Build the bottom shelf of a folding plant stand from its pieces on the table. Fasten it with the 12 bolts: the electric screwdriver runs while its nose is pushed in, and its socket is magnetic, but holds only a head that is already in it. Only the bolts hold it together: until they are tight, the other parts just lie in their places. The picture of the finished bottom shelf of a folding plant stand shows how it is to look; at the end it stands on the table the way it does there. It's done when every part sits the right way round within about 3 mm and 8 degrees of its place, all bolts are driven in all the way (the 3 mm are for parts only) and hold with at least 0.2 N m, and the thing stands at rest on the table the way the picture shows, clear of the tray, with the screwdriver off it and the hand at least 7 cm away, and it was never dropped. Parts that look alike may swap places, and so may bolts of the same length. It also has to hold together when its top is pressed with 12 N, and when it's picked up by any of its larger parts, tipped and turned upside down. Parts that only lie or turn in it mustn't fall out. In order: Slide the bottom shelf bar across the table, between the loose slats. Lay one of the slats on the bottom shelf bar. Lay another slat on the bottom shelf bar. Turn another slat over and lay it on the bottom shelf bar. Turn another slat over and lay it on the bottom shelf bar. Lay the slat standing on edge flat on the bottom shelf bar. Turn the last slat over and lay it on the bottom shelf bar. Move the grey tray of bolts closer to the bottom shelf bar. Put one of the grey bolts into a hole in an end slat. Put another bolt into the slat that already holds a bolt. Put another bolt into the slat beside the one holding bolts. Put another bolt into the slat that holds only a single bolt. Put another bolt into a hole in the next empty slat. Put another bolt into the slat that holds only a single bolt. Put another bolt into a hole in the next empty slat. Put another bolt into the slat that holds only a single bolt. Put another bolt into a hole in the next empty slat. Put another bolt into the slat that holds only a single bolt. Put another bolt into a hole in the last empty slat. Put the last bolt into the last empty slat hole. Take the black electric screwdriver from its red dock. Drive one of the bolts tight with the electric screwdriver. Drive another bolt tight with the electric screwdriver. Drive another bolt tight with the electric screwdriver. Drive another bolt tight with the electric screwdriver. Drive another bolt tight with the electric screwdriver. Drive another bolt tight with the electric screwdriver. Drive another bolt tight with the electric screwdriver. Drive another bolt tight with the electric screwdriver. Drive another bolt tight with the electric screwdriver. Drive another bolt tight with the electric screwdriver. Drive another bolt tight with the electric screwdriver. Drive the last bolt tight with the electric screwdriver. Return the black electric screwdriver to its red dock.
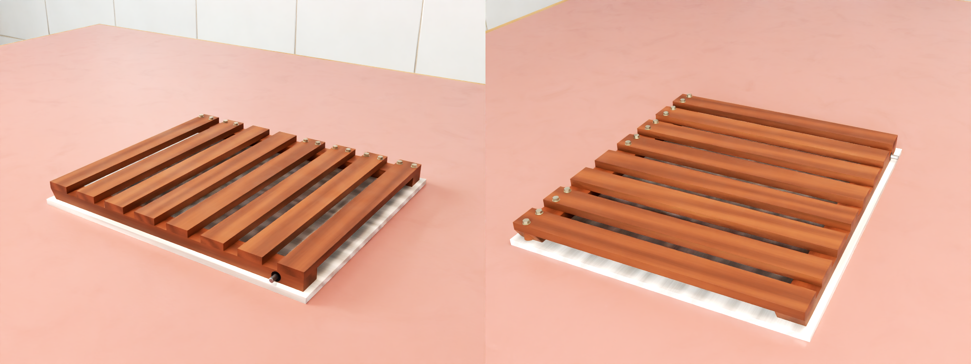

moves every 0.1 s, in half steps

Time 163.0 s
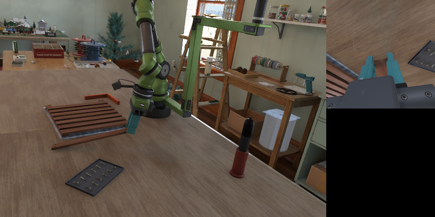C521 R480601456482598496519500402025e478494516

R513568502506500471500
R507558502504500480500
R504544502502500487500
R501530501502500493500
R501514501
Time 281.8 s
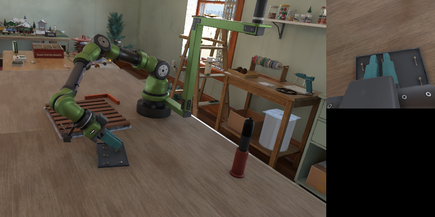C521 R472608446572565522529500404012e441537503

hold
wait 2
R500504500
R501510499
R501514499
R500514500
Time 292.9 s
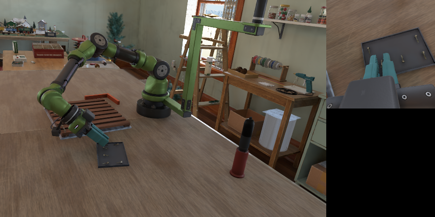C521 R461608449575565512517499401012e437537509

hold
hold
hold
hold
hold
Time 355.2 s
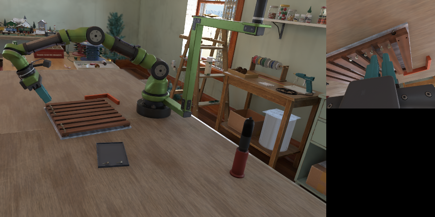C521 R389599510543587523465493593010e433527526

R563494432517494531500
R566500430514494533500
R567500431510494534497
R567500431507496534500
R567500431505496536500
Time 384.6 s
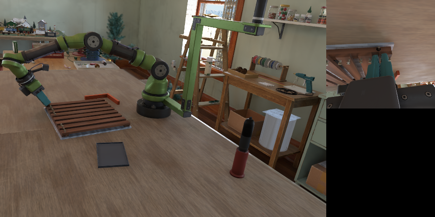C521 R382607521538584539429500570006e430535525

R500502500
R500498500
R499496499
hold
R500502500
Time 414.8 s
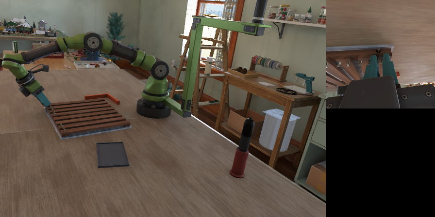C521 R382608521537584539429500570012e430535524

Re505504479
Re505504479
Re505504479
R499492499e508502479
R497470497
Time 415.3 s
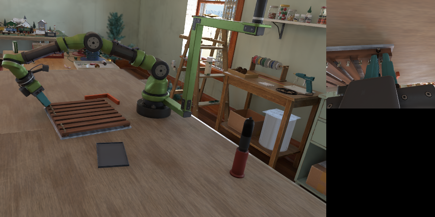C521 R382608521538584538429500570010e430535522

R506452486499496501500
R528452469497488503500
R549464450496482504540
R565478441493478507500
R572488437493476507500
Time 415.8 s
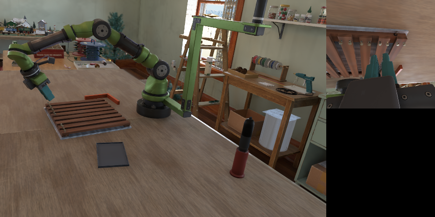C521 R389598513531586540422500563010e441520519

R575492434493476507500
R575492434493476507500
R578492434491474505500
R578492434491476505500
R577492436491476505500
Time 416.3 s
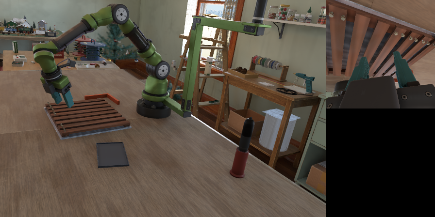C521 R412595494515591538409498540050e456505516

R577492436490476504500
R578492437489476502500
R579490442489476502500
R581488443489476502500
R582488444489474502500
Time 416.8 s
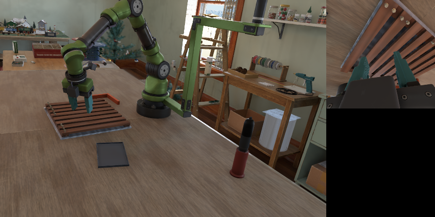C521 R434593478504595530402498518050e469497516

R585488445489474502500
R586490446490476501500
R589490449490476501500
R590490451489476499500
R590488453489476499500
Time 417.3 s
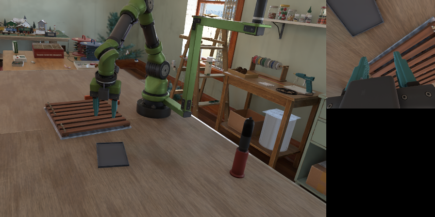C521 R459590464496598520400497495050e479493516

R593488456490476498500
R594488458489476497500
R595488462489476497500
R598490465489476497500
R598490468489476497500
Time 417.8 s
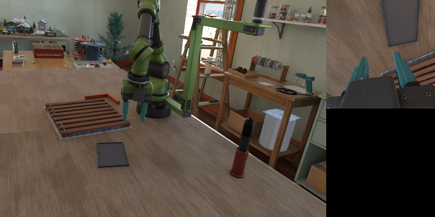C521 R485586454495599510404497473050e486492516

R598490471490474495500
R599490472490474495500
R600490474489476494500
R600490477489476494500
R602490478490476492500
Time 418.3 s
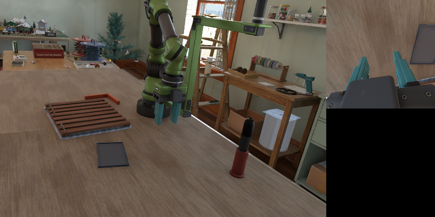C521 R512584447498600499413498451050e492492514

R602492478490476492500
R601492481493476493500
R601490481493476493500
R603490482492474491500
R598490484492476491500e511520468
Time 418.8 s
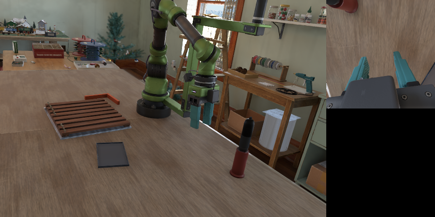C521 R540581442506600492427499432050e498495507

R588492487493480493500
R573494491495484494500e503522468
R558494493496486493500
R539496492497490494500e495518477
R519498497
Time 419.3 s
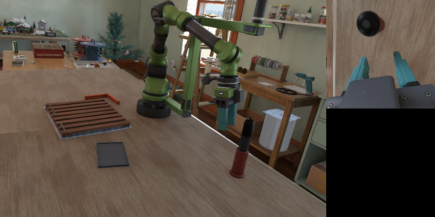C521 R559579440513599490438500422050e499501499

hold
R500498500
hold
R500500500
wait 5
R504502496
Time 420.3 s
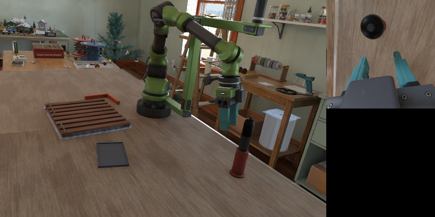C521 R559579440514599490438500422050e499501499

R513506488
R524510478
R532514473
R535516471
R536518468
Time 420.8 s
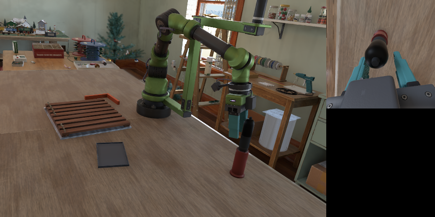C521 R567583433513599490438500422050e504507493

R533516470
R527512476
R518508484
R510504491
R506502495500500500460
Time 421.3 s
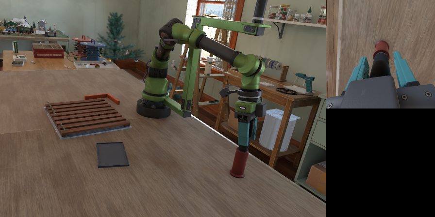C521 R572585429513599490438500422050e508515487

R503500497500500500460
R500500500500500500460
hold
hold
R500500500500500500461
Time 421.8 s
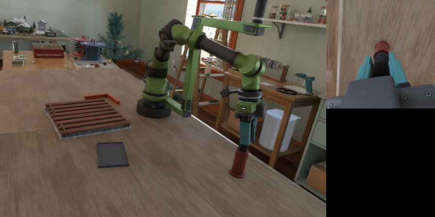C521 R572585428513599490438501422032e508516486

hold
hold
hold
hold
hold
hold
hold
Re493506495
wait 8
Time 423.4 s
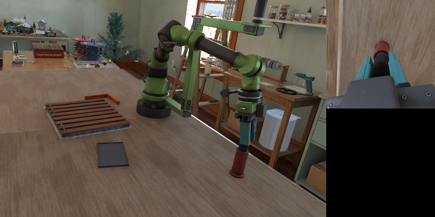C521 R572585428513599491438501422032e508517485

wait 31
R499494499
R499488499e494500500
R496480498500500497500
R494474497503500492500e475508493
R489470494509500483500
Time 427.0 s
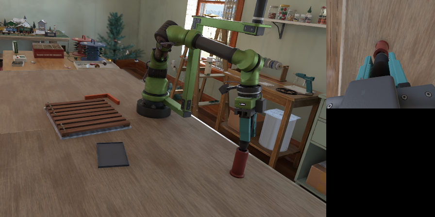C521 R571581428518598492438505422032e505517485

R481472491513500475500
R481472491511500476500
R486472494509500483500
R488474492508500485500
R483476491509500483500
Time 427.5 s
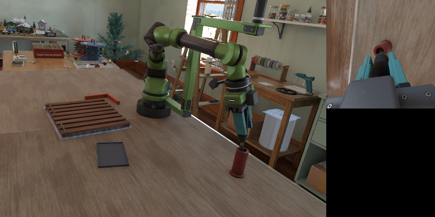C521 R567574425535594501440524423032e496519483

R482476489509500483500
R483476491508500485500
R488474492505500490500
R493470495
R493464495
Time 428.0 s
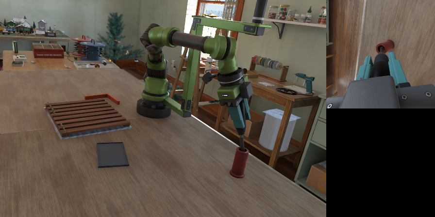C521 R563567423544590506443533425032e493521482

R490462495
R493472498
hold
hold
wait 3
R499498499
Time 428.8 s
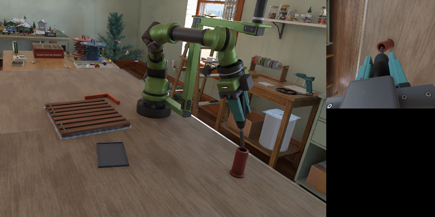C521 R562562423544590506443533425032e494519483

R483498491
R464498481
R436498480500512500500e462500505
R413496487500526500500
R402496505500546503500
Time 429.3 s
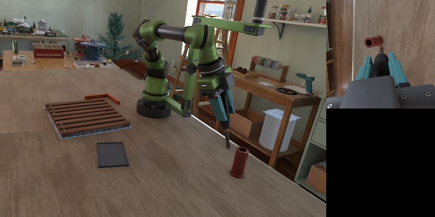C521 R546562419544590500433533433032e486518485

R402498526500566506500
R406498542501580507500
R407500549502588509500e465420613
R413502550504590507500
R418502547505592506500
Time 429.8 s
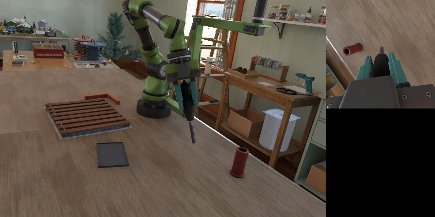C521 R524562429528592474404527493032e472498512

R420502543505592506500
R420502540505592506500
R420504537507592505500
R422502536508592503500
R423502532508592503500
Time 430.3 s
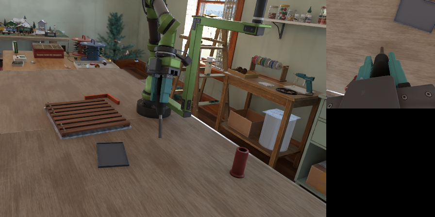C521 R500564440494595469438520576032e487487530

R422500527507592502500
R421500523507592499500
R420502522509592498500
R420504522507592496500
R418504523506592497500e470514473
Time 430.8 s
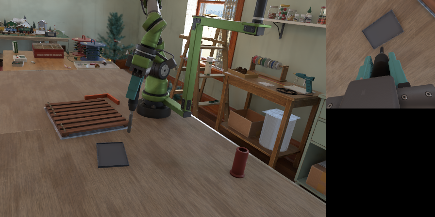C521 R480564445477597489511514598032e486488526

R414504521506592497500
R411504521506592495500
R411502521503590492500
R408502521502590493500
R408504524500590494500
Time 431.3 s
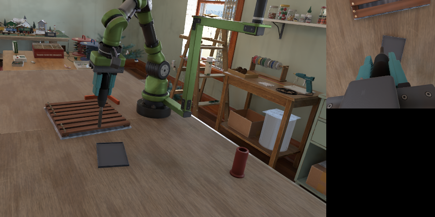C521 R453566451485598514588507548032e477493519

R408504527500590494500
R405506529499590493500
R405508529497590494500
R417518527496580496500e453524499
R434530522496566496500
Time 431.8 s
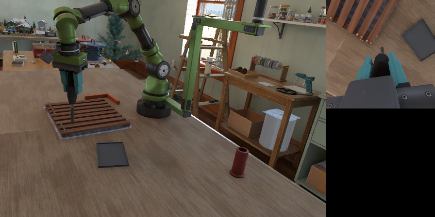C521 R431568458503599517597501475032e465499516

R458538514499542499500
R483538505500518500500
R497526500
R500510500
R500500500
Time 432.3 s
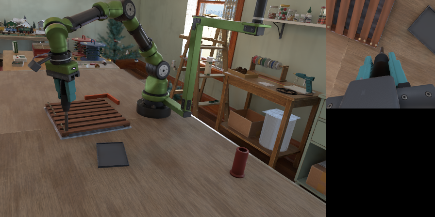C521 R425576460507599515590500457032e461502515

hold
R500498500
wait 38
R497498506
R491498514
R488502519
R486506521
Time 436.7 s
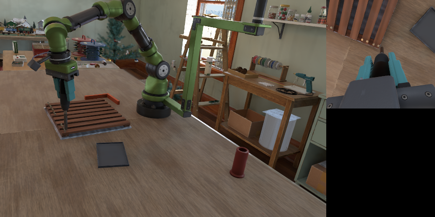C521 R424576462507599515590500457032e461502517

R491506517
R497502508
R499500501
hold
hold
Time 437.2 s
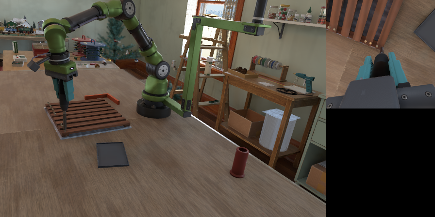C521 R422578464507599515590500457032e460501518

R500498500e509498495
hold
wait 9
R500500500
R500504500
R500506500
